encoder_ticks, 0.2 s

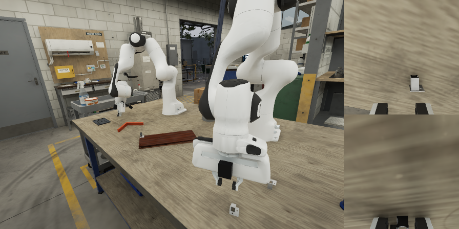R joints -66 29 29 146 53 -8 -84, 383 -657 776, 24 -5 -97, 20 98 0, 29. L joints -9 22 -3 137 1 15 7, 569 472 833, 11 4 -99, -34 94 0, 30. Camera 923 667 1168, -62 -72 -30, -74 67 -7
1302,2382,2376,3715,2656,1952,1096,29,1945,2297,2015,3605,2056,2215,2133,30

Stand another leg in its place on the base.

1302,2382,2376,3715,2655,1952,1096,25,1946,2297,2015,3605,2056,2215,2133,30
